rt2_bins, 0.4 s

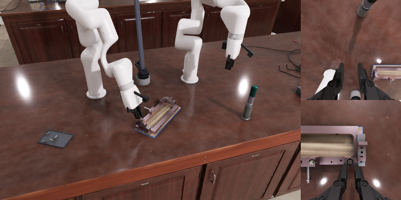R 435 -141 81, 31 25 -92, 65 -76 2, 16. L 390 395 270, 0 0 -100, 65 -76 0, 30. Camera 1365 -339 839, -78 23 -58, 28 96 0

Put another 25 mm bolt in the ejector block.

0 127 117 150 120 137 127 210 128 128 128 128 128 128 168
